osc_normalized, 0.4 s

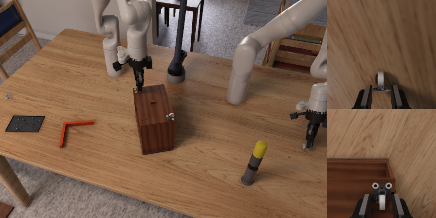R 347 -63 220, 1 -3 -100, -86 -51 0, 27. L 267 667 35, 43 12 -89, -86 35 -37, 24. Camera 1150 309 967, -67 -22 -71, -32 95 1

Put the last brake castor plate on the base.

[-0.002, -0.003, 0.026, 0.000, 0.000, 0.000, 0.47, 0.003, 0.001, 0.024, 0.000, 0.000, 0.000, 0.66]
